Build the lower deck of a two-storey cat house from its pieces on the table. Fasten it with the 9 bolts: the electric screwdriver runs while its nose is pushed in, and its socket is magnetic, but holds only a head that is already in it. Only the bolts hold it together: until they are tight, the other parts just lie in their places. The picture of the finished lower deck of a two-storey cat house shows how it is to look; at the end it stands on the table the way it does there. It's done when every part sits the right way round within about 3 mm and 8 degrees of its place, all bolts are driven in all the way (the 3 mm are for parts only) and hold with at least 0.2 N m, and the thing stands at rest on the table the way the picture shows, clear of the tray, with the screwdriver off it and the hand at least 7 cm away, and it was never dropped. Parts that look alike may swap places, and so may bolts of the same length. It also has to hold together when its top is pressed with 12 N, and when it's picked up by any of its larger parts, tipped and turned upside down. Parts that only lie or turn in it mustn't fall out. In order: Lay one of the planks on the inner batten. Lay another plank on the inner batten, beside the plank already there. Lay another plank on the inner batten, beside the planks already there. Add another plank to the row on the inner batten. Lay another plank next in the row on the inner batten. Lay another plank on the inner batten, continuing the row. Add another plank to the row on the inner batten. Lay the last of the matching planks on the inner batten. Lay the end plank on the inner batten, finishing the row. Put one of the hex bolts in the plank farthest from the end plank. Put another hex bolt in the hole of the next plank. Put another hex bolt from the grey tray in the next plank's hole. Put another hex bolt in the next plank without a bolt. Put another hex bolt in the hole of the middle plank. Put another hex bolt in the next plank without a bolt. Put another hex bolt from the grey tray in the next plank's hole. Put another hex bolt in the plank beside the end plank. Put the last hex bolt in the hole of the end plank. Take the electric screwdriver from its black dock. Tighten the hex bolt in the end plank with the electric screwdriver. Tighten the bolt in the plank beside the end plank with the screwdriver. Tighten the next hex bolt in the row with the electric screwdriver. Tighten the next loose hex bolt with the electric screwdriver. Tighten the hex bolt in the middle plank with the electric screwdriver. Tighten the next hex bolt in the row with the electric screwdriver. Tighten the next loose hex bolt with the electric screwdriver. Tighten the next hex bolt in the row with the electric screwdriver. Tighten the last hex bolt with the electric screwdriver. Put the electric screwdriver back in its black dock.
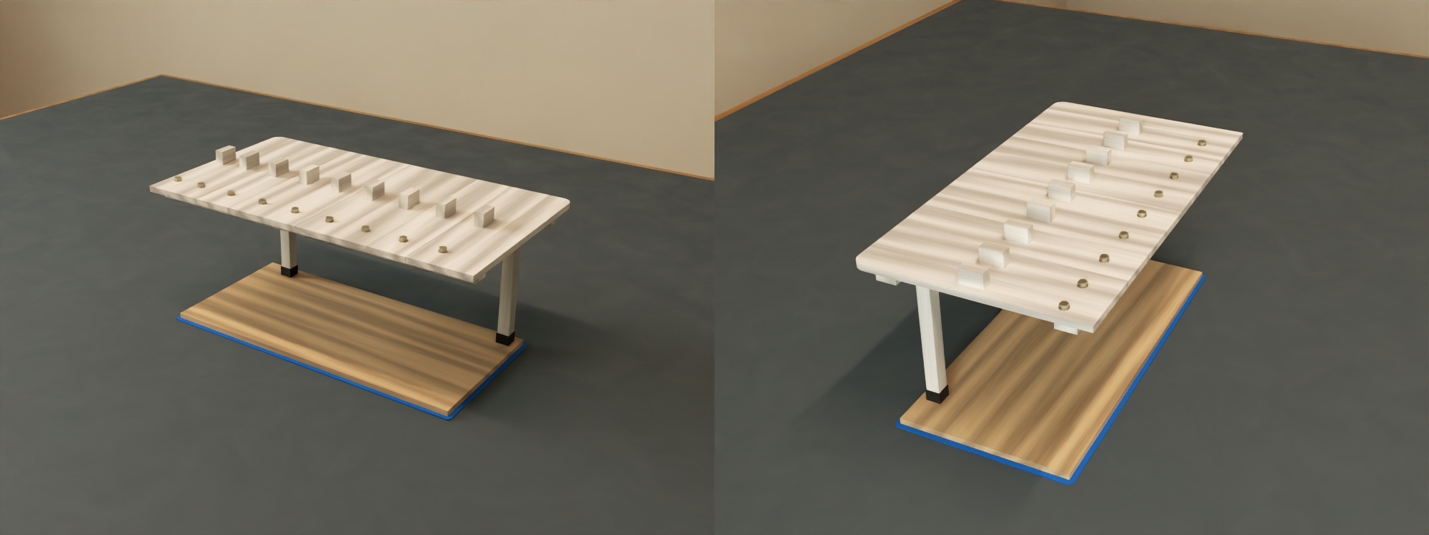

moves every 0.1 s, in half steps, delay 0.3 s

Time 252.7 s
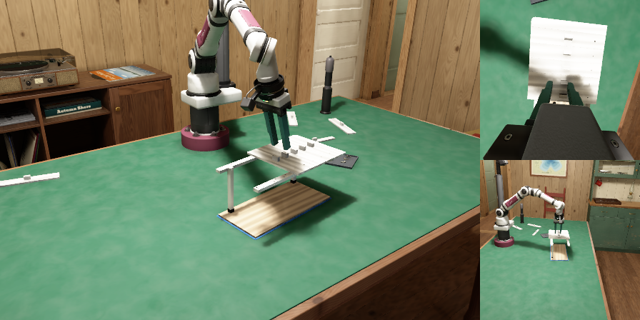C524 R527601499521596518568499427030

R545498598507516507505
R545500598507518507500
R545502598507520509500
R545504598507524511500
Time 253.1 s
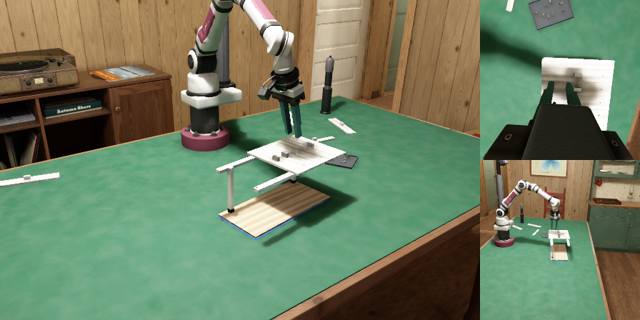C524 R537601519519597518563502423024

R545508596506528513500
R542512592506532513500
R540514590506534513500
R540514586504534514500
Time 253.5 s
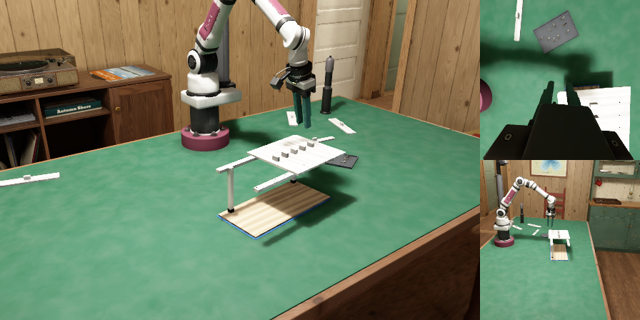C524 R546602539515597519551509414024

R539514582504534514500
R537516580503536512500
R537518578501536512500
R537520578499536512500
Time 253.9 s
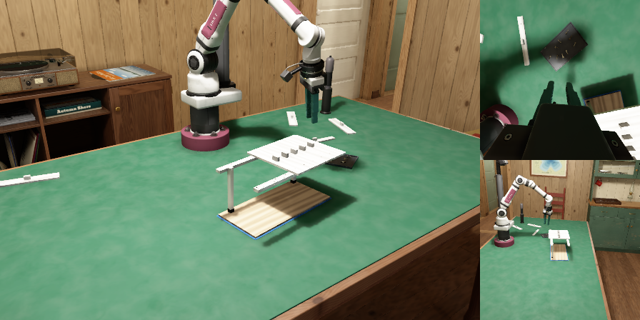C524 R554604557509598518528515405024

R537522576499536510500
R536522574499538510500
R539522576499538510500
R539522576497538508500
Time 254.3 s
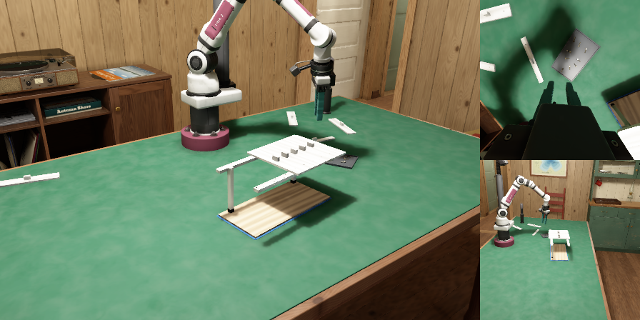C524 R563609575503599516499516401024

R536522574497540506500
R534524575497540506500
R537524576495540507500
R539524578494542505500
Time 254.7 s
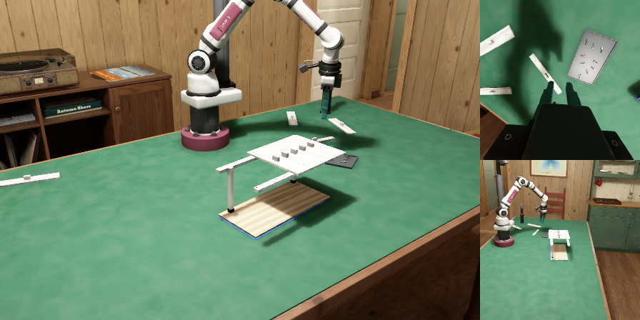C524 R569612589500599513475513404024

R541524578494542503500
R541526580494542503500
R541526582494544503500
R544526584496546500500
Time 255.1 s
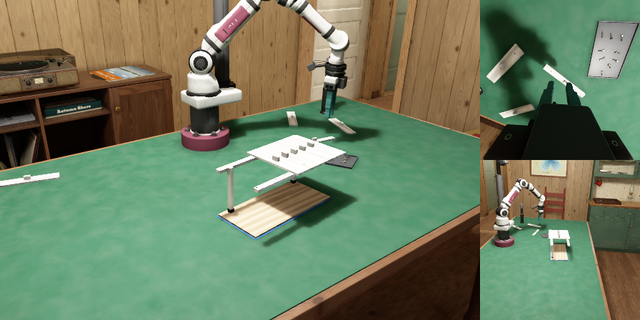C524 R576617604497600509448506415024

R544528588496546498500
R544530590496548496500
R546530589494548497500
R544530584496544496500
